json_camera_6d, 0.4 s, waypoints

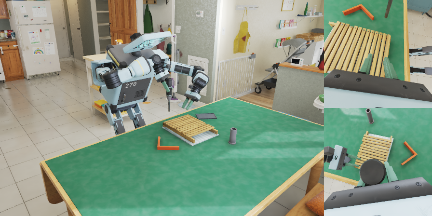R 49 -123 1658, 47 87 11, -44 35 -83, 36. L 167 -4 1806, -52 85 -12, -61 -27 75, 33. Base. Camera 804, 0 -93 -37
{"right": {"position": [0.049, -0.123, 1.658], "rotation": [0.761, -0.341, -0.552, -0.444, 0.345, -0.827], "gripper": 0.036}, "left": {"position": [0.167, -0.004, 1.806], "rotation": [-0.598, -0.461, -0.656, -0.610, -0.269, 0.745], "gripper": 0.033}, "base": [0.000, 0.000, 0.000]}

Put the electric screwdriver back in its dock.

{"right": {"position": [0.049, -0.124, 1.658], "rotation": [0.761, -0.343, -0.552, -0.445, 0.344, -0.827], "gripper": 0.026}, "left": {"position": [0.208, -0.059, 1.871], "rotation": [-0.698, -0.260, -0.667, -0.618, -0.250, 0.745], "gripper": 0.051}, "base": [0.000, 0.000, 0.000]}
